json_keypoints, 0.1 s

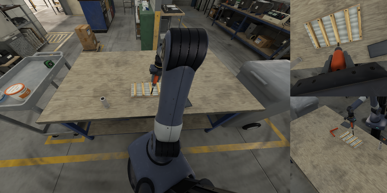R 460 -170 185, 2 14 -99, -31 -94 -14, 34. Base. Camera 8 122 688, 55 -25 -80, -42 -91 0
{"arm": {"points": [458.4, -187.2, 303.4, 468.7, -144.9, 188.3, 452.1, -195.9, 180.8]}, "base": [0.0, 0.0, 0.000]}

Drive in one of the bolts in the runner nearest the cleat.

{"arm": {"points": [441.8, -227.1, 291.5, 456.2, -172.6, 183.3, 443.0, -212.9, 170.3]}, "base": [-0.1, 0.0, 0.000]}
